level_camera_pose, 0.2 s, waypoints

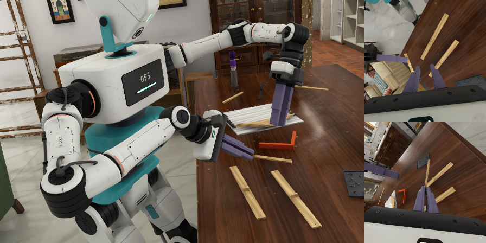R 124 474 879, 71 63 32, -35 71 -61, 6. L 231 422 964, -31 89 -33, 61 45 66, 34. Base. Camera 663, -5 37 93, 99 13 0
R531618470571563532465571439006 L558606491469589467561545566034 B500500500

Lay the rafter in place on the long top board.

R531618470571563532465570439000 L549608479466574442537567564034
